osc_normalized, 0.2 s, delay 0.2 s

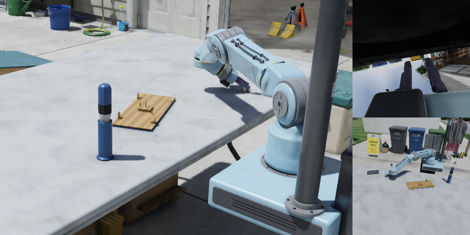R 499 -514 23, -67 -51 -54, 60 -80 0, 26. Base. Camera -468 1252 680, 55 -75 -37, -80 -60 4

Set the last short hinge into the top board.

[-0.001, 0.005, -0.032, 0.000, 0.000, 0.000, 0.27, 0.000, 0.000, 0.000]
